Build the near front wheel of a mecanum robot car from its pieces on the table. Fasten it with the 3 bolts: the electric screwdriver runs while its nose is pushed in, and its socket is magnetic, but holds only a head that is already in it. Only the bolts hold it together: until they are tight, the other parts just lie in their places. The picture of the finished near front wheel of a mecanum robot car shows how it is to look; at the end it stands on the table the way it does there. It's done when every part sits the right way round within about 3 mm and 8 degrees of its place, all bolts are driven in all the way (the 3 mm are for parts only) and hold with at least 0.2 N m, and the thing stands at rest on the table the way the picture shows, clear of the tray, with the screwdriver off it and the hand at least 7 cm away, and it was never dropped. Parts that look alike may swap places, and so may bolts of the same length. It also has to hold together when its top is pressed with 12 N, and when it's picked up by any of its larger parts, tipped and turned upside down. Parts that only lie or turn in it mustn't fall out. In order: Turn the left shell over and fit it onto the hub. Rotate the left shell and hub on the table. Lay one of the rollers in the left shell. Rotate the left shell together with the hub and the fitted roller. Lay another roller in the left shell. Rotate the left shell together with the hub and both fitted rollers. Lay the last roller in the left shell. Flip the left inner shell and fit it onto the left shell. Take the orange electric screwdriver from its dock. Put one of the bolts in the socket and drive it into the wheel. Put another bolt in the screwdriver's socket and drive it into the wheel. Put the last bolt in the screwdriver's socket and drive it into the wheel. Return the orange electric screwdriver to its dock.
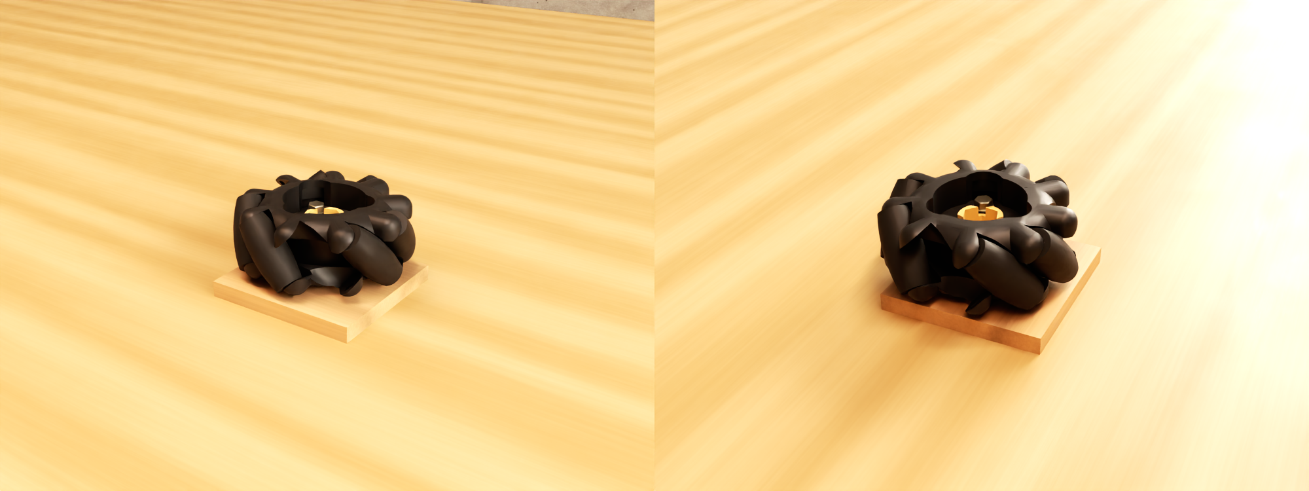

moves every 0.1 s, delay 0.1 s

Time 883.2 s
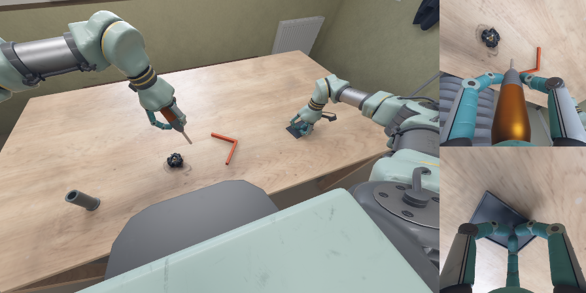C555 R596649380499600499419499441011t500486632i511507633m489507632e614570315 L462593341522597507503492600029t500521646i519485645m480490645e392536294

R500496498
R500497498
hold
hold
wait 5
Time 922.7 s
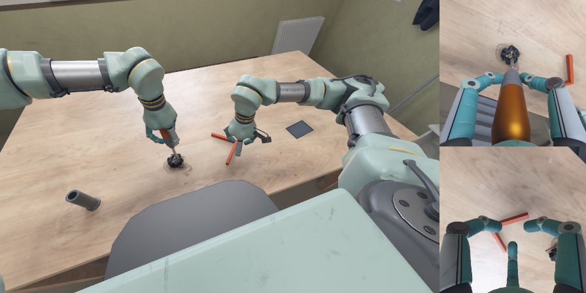C555 R515625339499600500405499468040t500472633i525514633m476514633e586568337 L454608336499600500525500597029t500521646i519485645m480490645e397536297

Lt499476487
Lt499476487
Lt499476487
Lt499476487
Lt499476487
Lt499476487
Lt499476487
Lt499476487
Lt499476487
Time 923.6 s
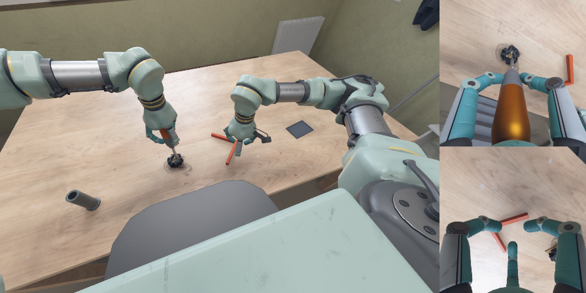C555 R515625339499600500405499467040t500472633i525514633m476514633e586568337 L454609336499600500525500597029t500521646i519485645m480490645e397536297

Lt499476487
Lt499476487
Lt499476487
Lt499476487
Lt499476487
Lt499476487
Lt499476487
Lt499476487
Lt499476487
Lt499476487
Lt499476487
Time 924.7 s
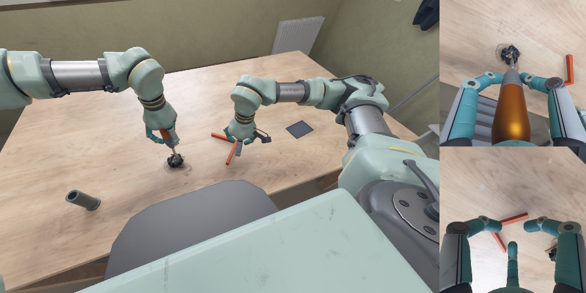C555 R515625339499600500405499467040t500472633i525514633m476514633e586568337 L454608336499600500525500597029t500521646i519485645m480490645e397536297

Lt499476487m527514483
Lt499476487i471521478
Lt499476487
Lt499476487
Lt499476487
Lt499476487
Lt499476487
Lt499476487
Lt499476487
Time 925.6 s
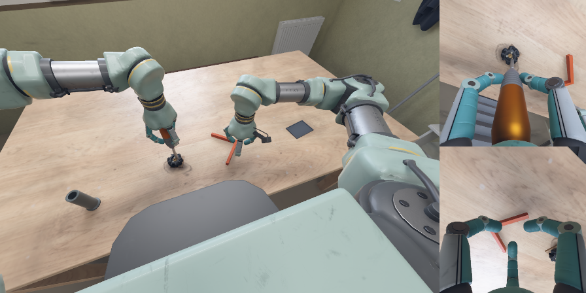C555 R515625339499600500405499467040t500472633i525514633m476514633e586568337 L454609336499600500525500597029t500521646i519485645m480490645e397536297

Lt499476487
Lt499476487
Lt499476487
Lt499476487
Lt499476487
Lt499476487
L499499499t499476487
L499500500t499476487
Lt499476487
L499499499t499476487
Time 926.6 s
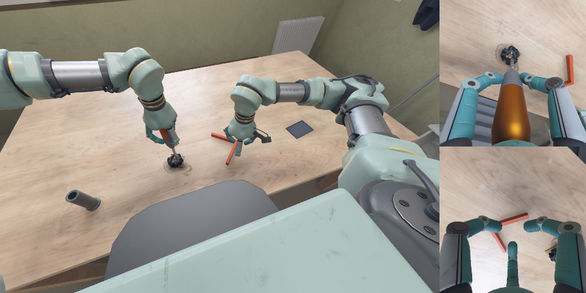C555 R515625339499600500405499467040t500472633i525514633m476514633e586568337 L453609336499600500525500597029t500521646i519485645m480490645e397536297

Lt499476487
Lt499476487
Lt499476487
Lt499476487i472522478
Lt499476487
Lt499476487
Lt499476487
Lt499476487
Lt499476487
Lt499476487
Lt499476487
Lt499476487
Lt499476487
Lt499476487
Lt499476487
Lt499476487
Lt499476487
Lt499476488
Lt499476488
Lt499476487
Lt499476487
Lt499476487
Lt499476487
Lt499476487
Lt499476487
L500498498t499476487
L500499498t499476487
Lt499476487
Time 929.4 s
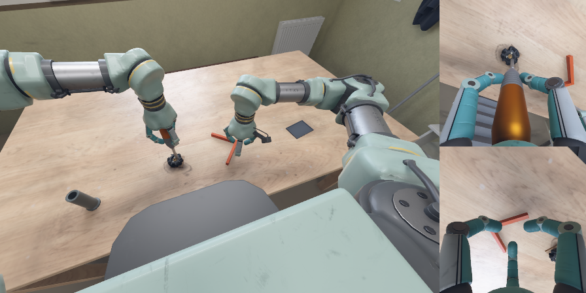C555 R515625339499600500405499467040t500472633i525514633m476514633e586568337 L453609336499600500525500597029t500521646i519485645m480490645e397536297

L499499499t499476487
L499499499t499476487i471521478
L499500499t499476487
Lt499476487
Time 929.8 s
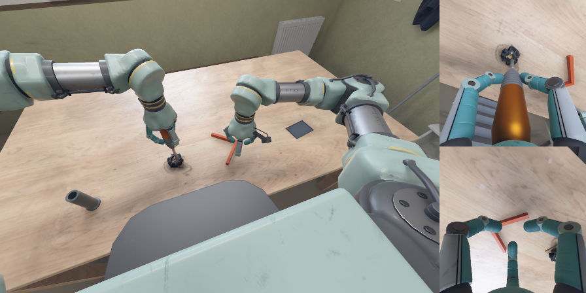C555 R515625339499600500405499467040t500472633i525514633m476514633e586568337 L453610336499600500525500597029t500521646i519485645m480490645e397537297

L500500498t499476487
L500498498t499476487
Lt499476487
Lt499476487
Lt499476487
Lt499476487
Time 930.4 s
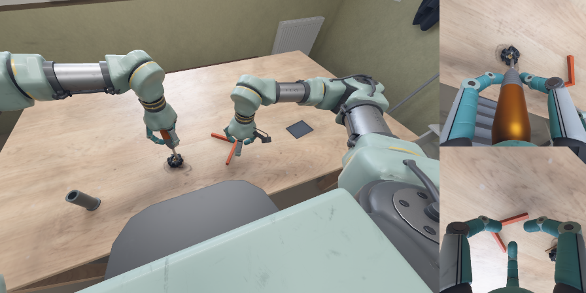C555 R515625340499600500405499467040t500472633i525514633m476514633e586568337 L453610336499600500525500597029t500521646i519485645m480491645e397537297

Lt499476487
Lt499476487
L499497499t499476487
Lt499476487
Lt499476487
Lt499476487
Lt499476487
Lt499476487m527513484
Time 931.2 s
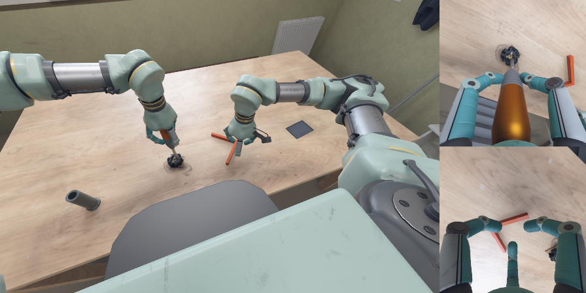C555 R515625339499600500405499467040t500472633i525514633m476514633e586568337 L453610336499600500525500597029t500521646i519485645m480491645e397537297

Lt499476487
Lt499476487
Lt499476487
Lt499476487
Lt499476487
Lt499476487
Lt499476487
Lt499476487
Lt499476487
Lt499476487
Lt499476487
Lt499476487
Lt499476487
Lt499476487
Lt499476487
Lt499476487
Lt499476487
Lt499476487
Lt499476487
Lt499476487
L500498498t499476487
L500499498t499476487
L500500498t499476487
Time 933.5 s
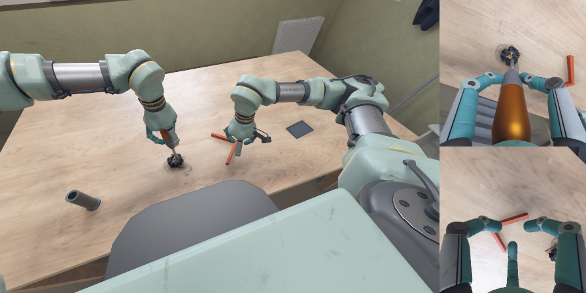C555 R515625339499600500405499467040t500472633i525514633m476514633e586568337 L453610336499600500525500597029t500521646i519485645m480490645e397537297

Lt499476487
Lt499476487
L500499499t499476487
Lt499476487
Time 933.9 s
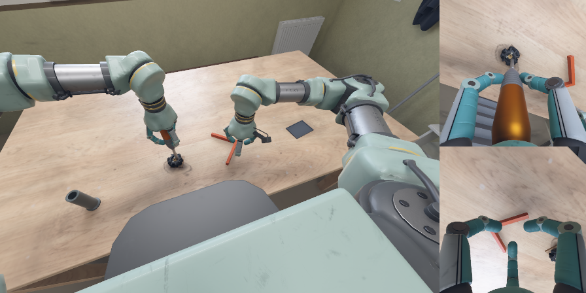C555 R515625339499600500405499467040t500472633i525514633m476514633e586568337 L453610336499600500525500597029t500521646i519485645m480490645e397537297

L499500499t499476487
Lt499476487
L499499498t499476487
L499499498t499476487
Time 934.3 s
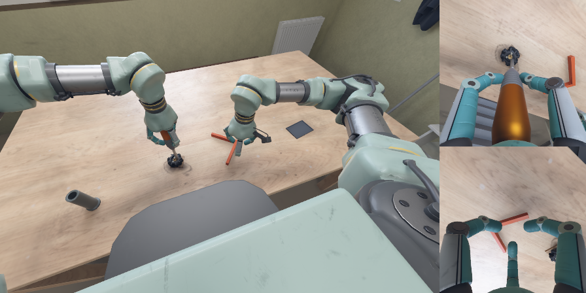C555 R515625339499600500405499467040t500472633i525514633m476514633e586568337 L453611336499600500525500597029t500521646i519485645m480490645e397537298

Lt499476487
Lt499476487
Lt499476487
Lt499476487
Lt499476487
Lt499476487m527514484
L500498499t499476487
Lt499476487
Lt499476486
Lt499476486
Lt499476486
Lt499476487i472522478
Lt499476487
Lt499476487
Lt499476487
Lt499476487
Lt499476487
Lt499476487
Lt499476487
Lt499476487
Lt499476487
Lt499476487
Lt499476487
Lt499476487
Lt499476487m527514483
Lt499476487
Lt499476487
Lt499476487
Lt499476487
Lt499476487
Lt499476487
Lt499476487
Lt499476487
Lt499476487
Lt499476487
Lt499476487
Lt499476487
Lt499476487
Lt499476487
Lt499476487
Lt499476487
Lt499476487
Lt499476487
Lt499476487
Lt499476487
Lt499476487
Lt499476487
Lt499476487
Lt499476487
Lt499476487
Lt499476487
Lt499476487
Lt499476487
Lt499476487
Lt499476487
Lt499476487
Lt499476487
Lt499476487
Lt499476487
Lt499476487
Lt499476487
Lt499476487
Lt499476487
Lt499476487
Lt499476487
Lt499476487
Lt499476487
Lt499476487
Lt499476487
Lt499476487
Lt499476487
Lt499476487
Lt499476487
Lt499476487
Lt499476487
Lt499476487
Lt499476487
Lt499476487
Lt499476487
Lt499476487
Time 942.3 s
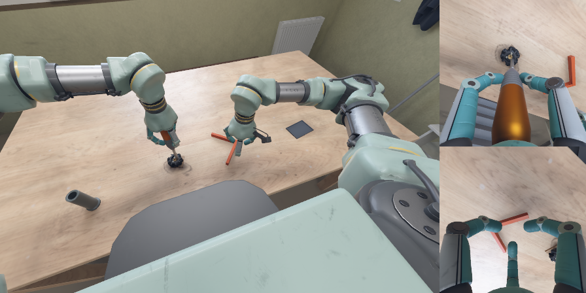C555 R515625339499600500405499467040t500472633i525514633m476514633e586568337 L453611336499600500525500597029t500521646i519485645m480491645e397538298

Lt499476487
Lt499476487
Lt499476487
Lt499476487
Lt499476487
Lt499476487
Lt499476487
Lt499476487
Lt499476487
Lt499476487
Lt499476487
Lt499476487
Lt499476487
Lt499476487
Lt499476487
Lt499476487
Lt499476487
Lt499476487
Lt499476487
Lt499476487
Lt499476487
L499499498t499476487
L499502498t499476487
L499504498t499476487
L499506499t499476488
Lt499476488
Lt499476488
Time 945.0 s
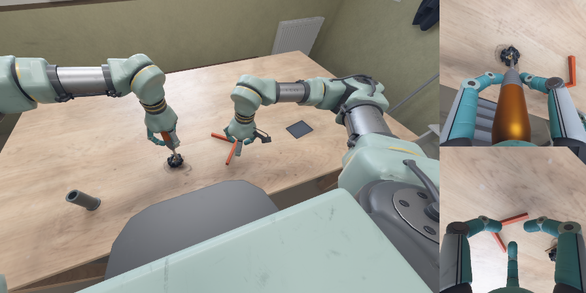C555 R515625340499600500405499467040t500472633i525514633m476514633e586568338 L453612336499600500525500597029t500521646i519485645m480491645e397538298

Lt499476487
L499503498t499476487
L499504498t499476487
Lt499476487
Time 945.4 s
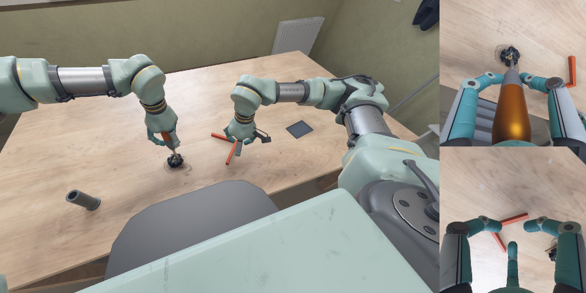C555 R515625340499600500405499467040t500472633i525514633m476514633e586568338 L453612337499600500525500597029t500521646i519485645m480491645e397538298

Lt499476487
Lt499476487
Lt499476487i472522479
Lt499476487
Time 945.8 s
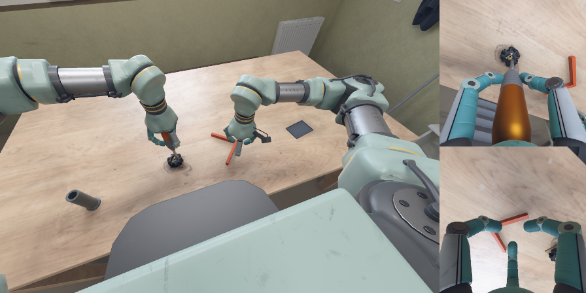C555 R515625340499600500405499467040t500472633i525514633m476514633e586568338 L453612336499600500525500597029t500521646i519485645m480491645e397539298

Lt499476487
Lt499476487
Lt499476487
Lt499476487
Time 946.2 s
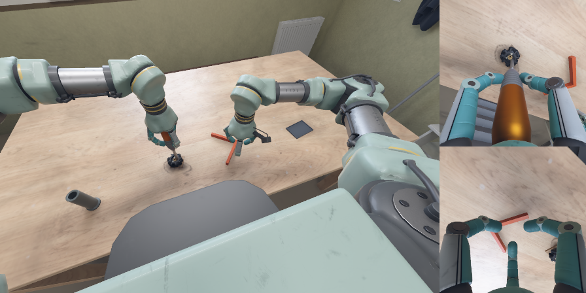C555 R515625340499600500405499467040t500472633i525514633m476514633e586568338 L453612336499600500525500597029t500521646i519485645m480491645e397539298

Lt499476487
L499505499t499476487
L500507499t499476487
L500508498t499476487
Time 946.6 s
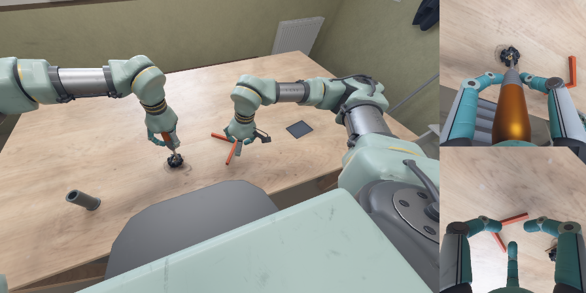C555 R515625340499600500405499467040t500472633i525514633m476514633e586568338 L453613337499600500525500597029t500521646i519485645m480491645e397539298

L499509498t499476487
L499510498t499476487m527513483
Lt499476487
Li473520482m528514482
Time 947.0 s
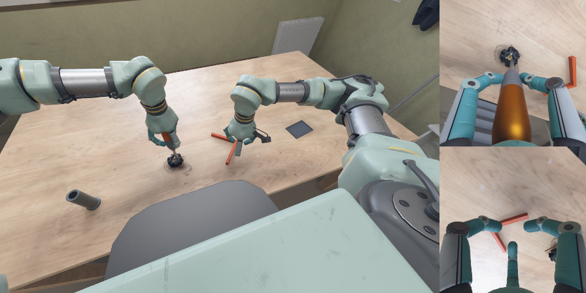C555 R515625340499600500405499467040t500472633i525514633m476514633e586568338 L453613337499600501525500597029t500521646i519485645m481490645e397539299

L499510498
L498511498
Li473520481
hold
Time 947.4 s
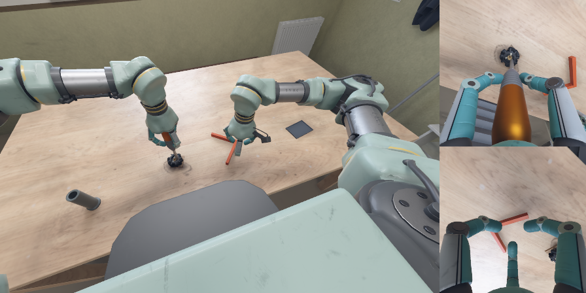C555 R515625340499600500405499467040t500472633i525514633m476514633e585568338 L453613337499600501525500597028t500521645i519485645m481490645e397539299

hold
hold
L499511498
hold
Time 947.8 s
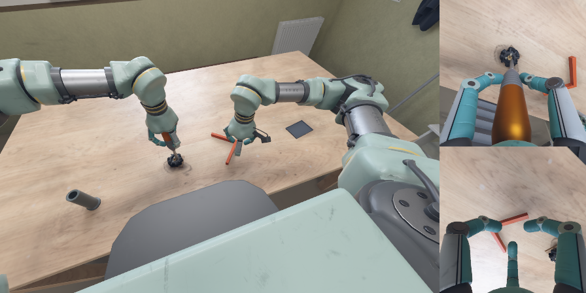C555 R515625340499600500405499467040t500472633i525514633m476514633e585568338 L453613337499600501525500597029t500521645i519485645m481490645e397539299

hold
hold
hold
hold
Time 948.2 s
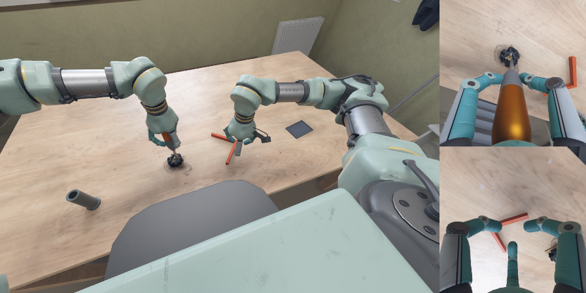C555 R515625340499600500405499467040t500472633i525514633m476514633e585568338 L453613337499600501525500597029t500521645i517483645m479492645e397539299

Lm530510482
Li480527483
L499510496m529502484
Li489531486m526498486
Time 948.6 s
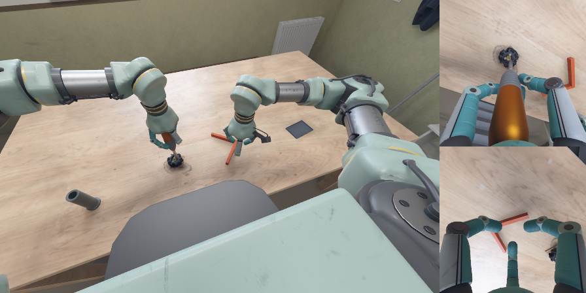C555 R515625340499600500405499467040t500472633i525514633m476514633e585568338 L453614337499600502524499597027t500518645i502474641m482507641e397540299

hold
hold
hold
hold
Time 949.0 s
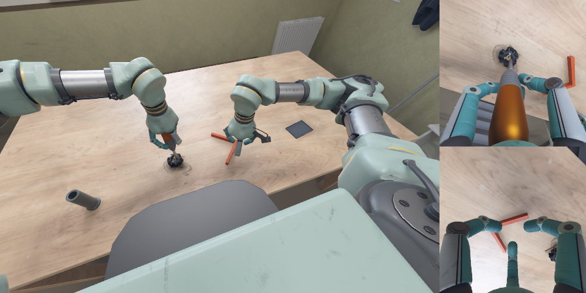C555 R515625340499600500405499467040t500472633i525514633m476514633e585568338 L454613337500600501525499597026t500519645i505474642m482505642e396540298

L497510497498500502500t500482491i491528489m521497490
L495510496498500505500t500488494i498524494m514493495
L493510495497500507500t500493497i503521498m509490499
Lt500496498i507518500m506488500
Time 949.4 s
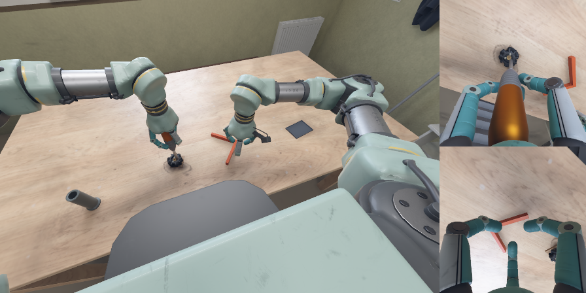C555 R515625340499600500405499467040t500472633i525514633m476514633e585568338 L454613337499600501525500597027t500520645i506475642m481505642e397540299

Lt500497499i508516501m504487501
Lt500497499i509514501m502486502
Lt500497500i509512502m502489502
Lt500497499m502493501
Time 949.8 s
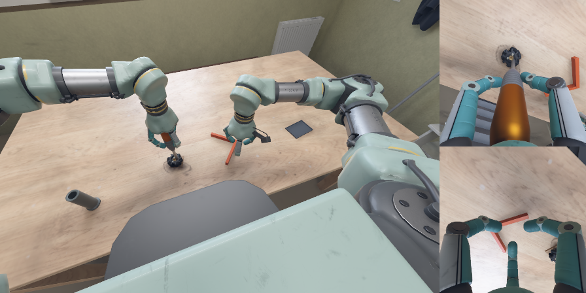C555 R515625340499600500405499467040t500472633i525514633m476514633e585568338 L452613337497600499525501597031t500524646i515481645m478494645e397539299

Lt500497499i504506500
Lt500498499m502496500
Li501501500
Li501501500
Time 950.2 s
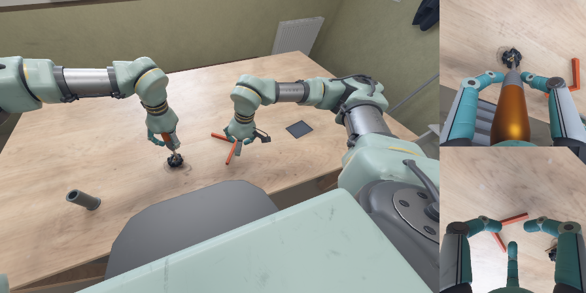C555 R515625340499600500405499467040t500472633i525514633m476514633e585568338 L452613337495600500525501597033t500524646i521487646m477489646e398538299

Lt500498500m501499500
Lt500495498i496503498m506502498
Lt500486494i485509493m516508493
Lt500477489i475515485m527514485
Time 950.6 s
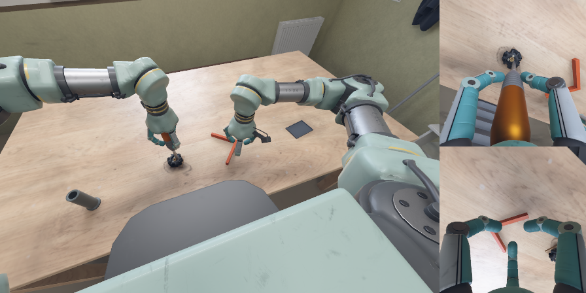C555 R515625340499600500405499467040t500472633i525514633m476514633e585568338 L452613337495600500525501597032t500524646i520488645m477488646e398538299

Lt500474486i472517481m531517480
L498509497498499501500
L498506497498497501500
L498502497498495501500
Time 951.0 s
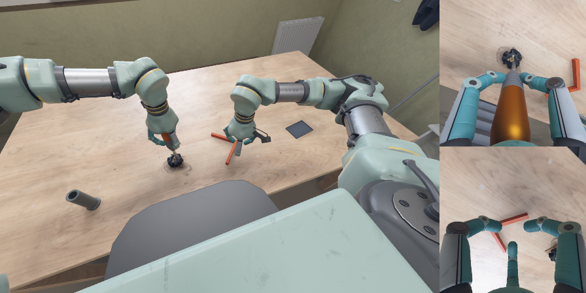C555 R515625340499600500405499467040t500472633i525514633m476514633e585568338 L452614337495600500525502597029t500522646i519489645m479489645e398538299

L498500497499494501500
L498498497499494501500
L498497496499495501500
L499497496
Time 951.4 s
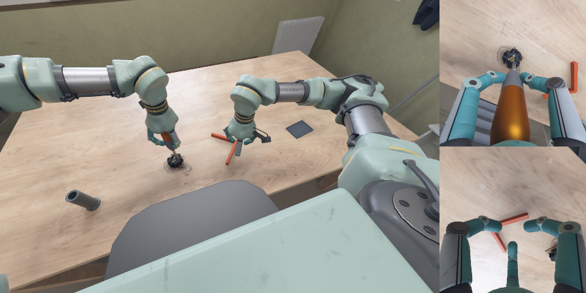C555 R515625340499600500405499467040t500472633i525514633m476514633e586568338 L452613336495600499519502598029t500522646i519489645m478489645e398538299

L499499497499498501500
hold
hold
hold
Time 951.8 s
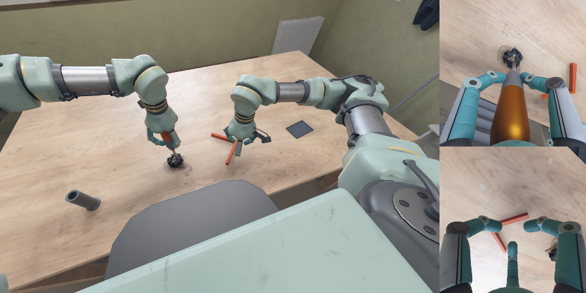C555 R515625339499600500405499467040t500472633i525514633m476514633e586568337 L452612336495600499517502599029t500522646i519489645m478489645e398538298

hold
hold
hold
hold
hold
hold
hold
Lm531515480
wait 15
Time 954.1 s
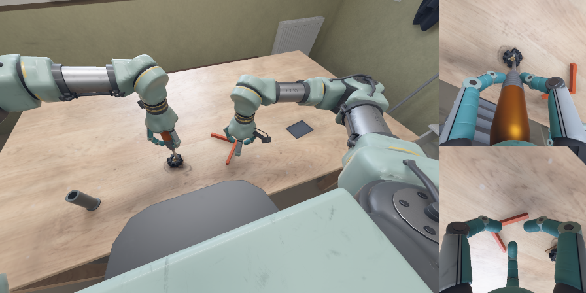C555 R515625339499600500405499467040t500472633i525514633m476514633e586568337 L452612336495600499517502599029t500522646i519489645m478489645e398538298

hold
hold
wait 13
L498499497
L494499496501500497500
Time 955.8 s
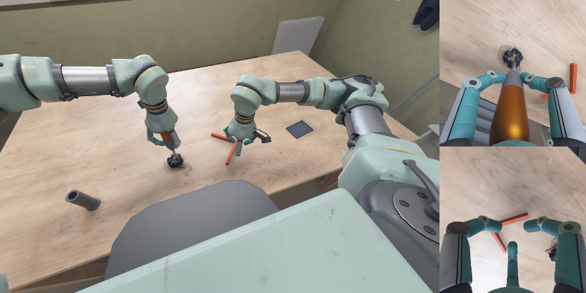C555 R515625339499600500405499467040t500472633i525514633m476514633e586568337 L452612336495600499517502599029t500522646i519489645m478489645e398538299

L488499494502500492500
L483500492504500488500
L480500491504500486500
L480502490505500486500
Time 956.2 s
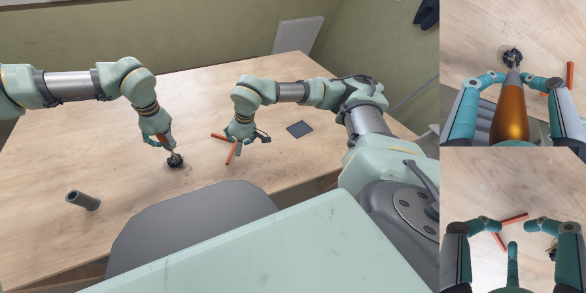C555 R515625339499600500405499467040t500472633i525514633m476514633e585568337 L449612335504600502517497599029t500522646i519489645m479489645e391540295

L480503490505500486500
L481505491505500486500
L481505491504500485500
L482507491504500485500
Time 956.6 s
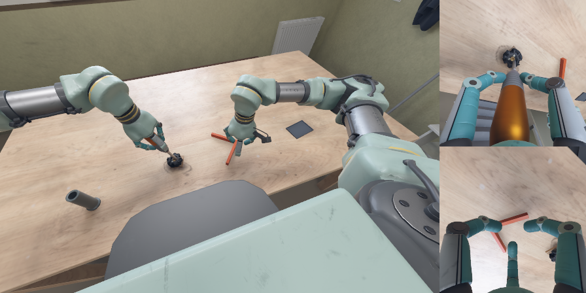C555 R515625340499600500405499467040t500472633i525514633m476514633e586568338 L444613333521597509516488598029t500522646i519489645m479489645e379546285

L483507491504500486500
L487506493503500490500m530515481
hold
hold
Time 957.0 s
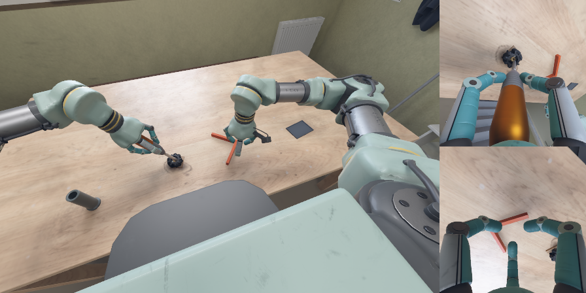C555 R515625340499600500405499467040t500472633i525514633m476514633e586568338 L439615331535593513513481597029t500522646i519489645m479489645e370553274

hold
hold
hold
hold
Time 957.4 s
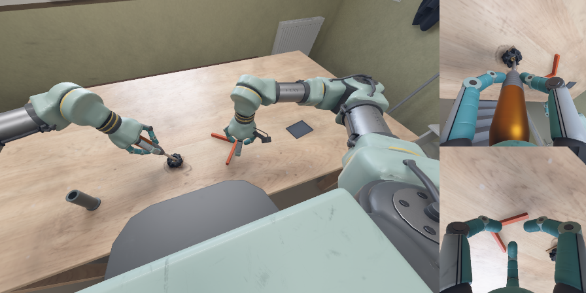C555 R515625340499600500405499467040t500472633i525514633m476514633e586568338 L439615331536592514513480597029t500522646i519489645m479489645e369554272

hold
hold
hold
hold
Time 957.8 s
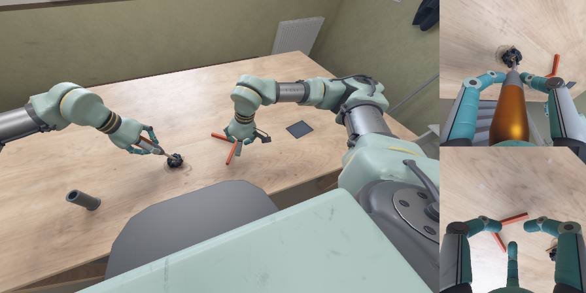C555 R515625340499600500405499467040t500472633i525514633m476514633e586568338 L439615331536592514513480597029t500522646i519489645m479489645e369554272

hold
hold
hold
hold
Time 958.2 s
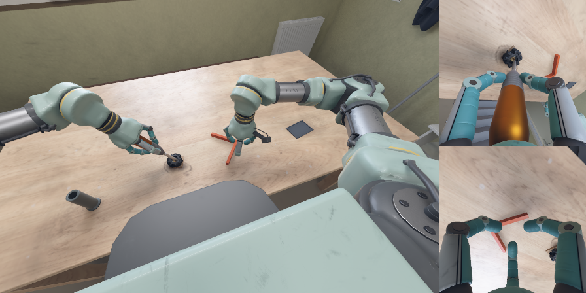C555 R515625340499600500405499467040t500472633i525514633m476514633e586568338 L439615331536592514513480597029t500522646i519489645m479489645e369554272

hold
Li472515481
hold
hold
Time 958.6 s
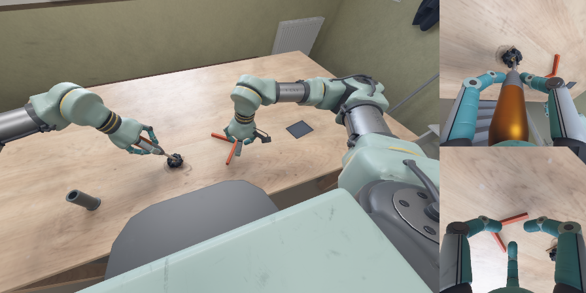C555 R515625340499600500405499467040t500472633i525514633m476514633e586568338 L438615331536592514513481597029t500522646i519489645m479489645e369554272

Lm530516481
hold
hold
hold
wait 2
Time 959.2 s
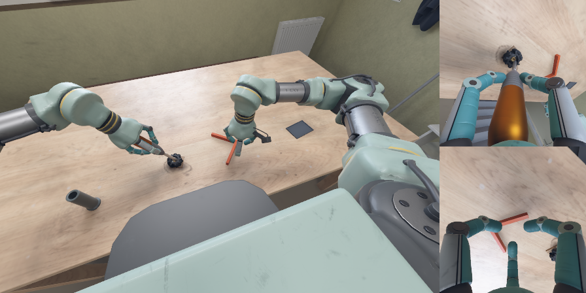C555 R515625340499600500405499467040t500472633i525514633m476514633e586568338 L438615331536592514513481597029t500522646i519489645m479489645e369554272

hold
hold
hold
hold
hold
